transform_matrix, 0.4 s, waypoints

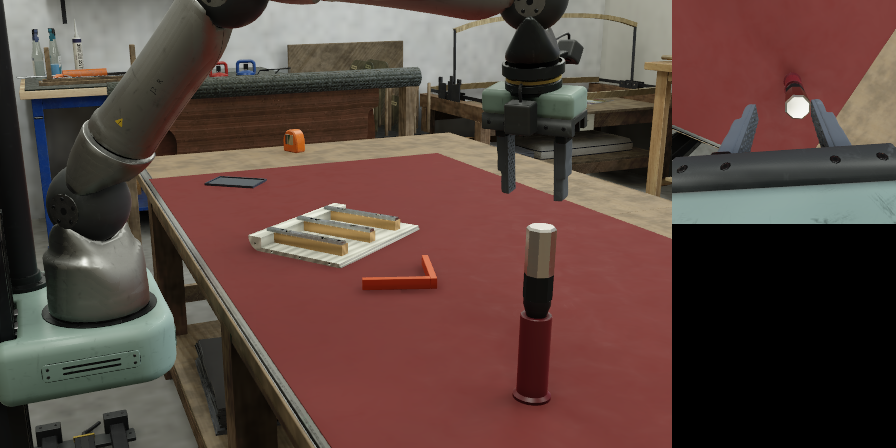R 532 -374 274, 13 9 -99, 51 -86 -1, 56. Base. Camera -27 -1149 496, 35 90 -28, 93 -37 -2
matrix: 0.849 0.512 0.133 0.532 0.504 -0.859 0.089 -0.374 0.160 -0.008 -0.987 0.274; gripper: 0.056
base: 0.000 0.000 0.000

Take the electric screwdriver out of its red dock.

matrix: 0.892 0.426 0.151 0.536 0.419 -0.905 0.078 -0.389 0.170 -0.007 -0.985 0.255
